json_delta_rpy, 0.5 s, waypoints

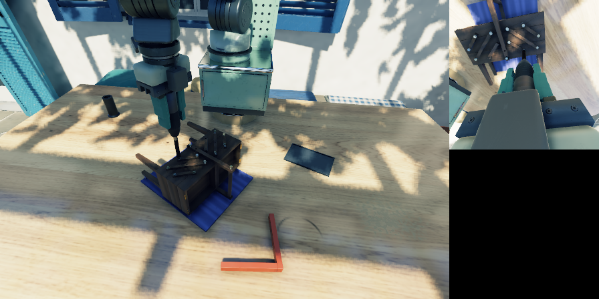R 442 -103 248, 0 0 -100, 87 -49 0, 32. Camera 816 61 502, -74 -9 -66, -14 99 1

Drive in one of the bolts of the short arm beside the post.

{"arm": {"position": {"x": 0.3, "y": 0.4, "z": 2.6}, "rotation": {"roll": 0.0, "pitch": -0.1, "yaw": 0.0}, "grip": 0.24}}
